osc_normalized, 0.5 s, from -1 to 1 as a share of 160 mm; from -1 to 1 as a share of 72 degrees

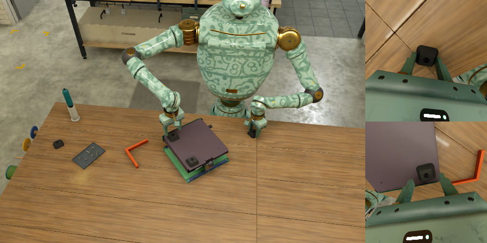R 433 -269 149, 0 0 -100, 65 -76 0, 62. L 271 139 16, 0 0 -100, -77 -64 0, 47. Base. Camera 1497 -13 1385, -67 -13 -73, -16 99 -3

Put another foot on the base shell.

[0.000, 0.000, 0.000, 0.000, 0.000, 0.000, -0.13, 0.028, -0.023, 0.225, -0.001, 0.000, 0.047, 0.21, 0.000, 0.000, 0.000]
